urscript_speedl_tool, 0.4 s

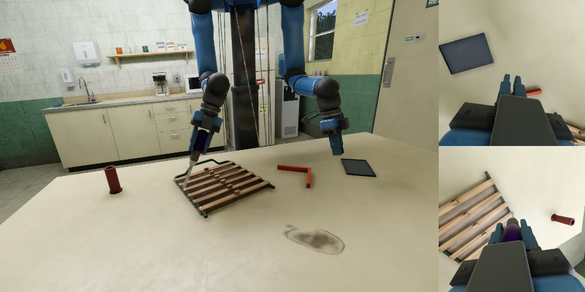R -93 238 661, -38 90 -21, -90 -42 -16, 37. L 402 299 695, 18 96 -19, -72 0 -69, 11. Base. Camera 412, -3 33 94, 100 8 0

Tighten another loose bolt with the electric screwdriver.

speedl(in_tool([0.064, 0.090, 0.007, 0.53, 0.02, 0.09]), a=5) # right
rq_move(181) # right
speedl(in_tool([0.000, 0.000, 0.000, 0.00, 0.00, 0.00]), a=5) # left
rq_move(226) # left
set_base([0.000, 0.000, 0.000])
